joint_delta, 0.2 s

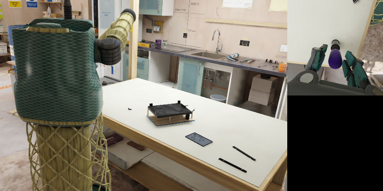R joints 112 8 44 95 114 47 28, 734 68 174, 3 2 -100, -66 75 0, 56. Torso joints 753. Base. Camera -1361 -481 800, 94 4 -34, 5 -100 4

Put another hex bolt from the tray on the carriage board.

R518509513507513519492499
